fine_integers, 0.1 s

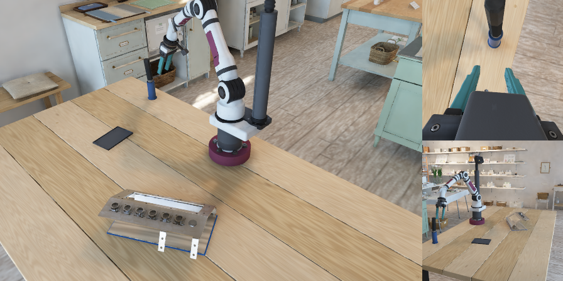R -97 -503 186, 7 -36 -93, -99 -16 -1, 44. Camera 838 678 850, -59 -55 -59, -68 73 0
-9734,-50311,18560,21918,-18612,4223,4389

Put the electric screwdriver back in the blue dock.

-9799,-49838,18892,21999,-18649,4163,4388
